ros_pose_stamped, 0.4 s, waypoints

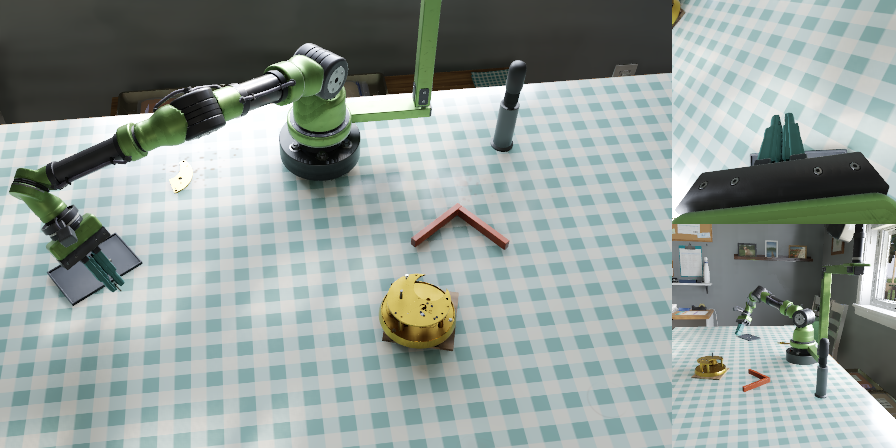R 329 -403 803, 40 49 -77, 61 -77 -17, 6. Camera 1229 -98 1974, -64 7 -76, 11 99 0
pose: {position: {x: 0.3287, y: -0.4026, z: 0.8034}, orientation: {x: -0.897, y: -0.284, z: -0.284, w: 0.184}}
gripper: {position: 0.0060}

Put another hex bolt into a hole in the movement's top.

pose: {position: {x: 0.4060, y: -0.2852, z: 0.8204}, orientation: {x: -0.955, y: -0.110, z: -0.128, w: 0.243}}
gripper: {position: 0.0000}
